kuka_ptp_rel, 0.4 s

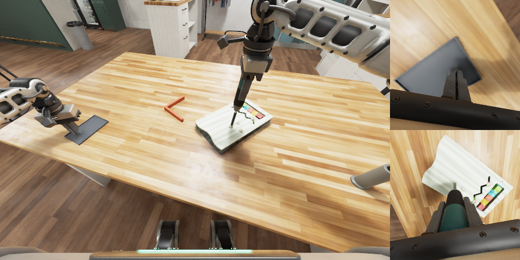R joints 93 34 -81 89 -88 101 -25, 483 -151 204, 1 0 -100, 98 -17 1, 34. L joints 58 61 -61 62 -103 83 -165, 475 501 15, 0 0 -100, -29 96 0, 2. Torso joints 345. Base. Head 0 50. Camera 116 0 453, 64 0 -76, 0 -100 0

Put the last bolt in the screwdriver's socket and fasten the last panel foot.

R: PTP_REL {A1 -0.15, A2 -0.10, A3 -0.11, A4 -0.54, A5 -0.21, A6 -0.18, A7 -0.47}
R: GRIP(0.4)
L: GRIP(0.0)
